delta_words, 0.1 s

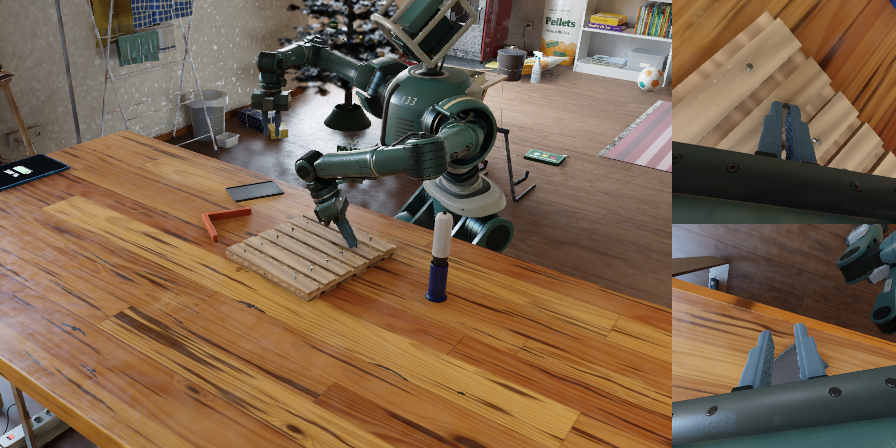R -180 700 1980, 1 100 -1, 99 -1 -10, 23. L 55 791 1460, 48 86 -16, -15 -10 -98, 6. Base. Camera 1592, 1 45 89, 100 -2 0

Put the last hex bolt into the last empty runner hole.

R right 0 L down 1 open 15 B500500500
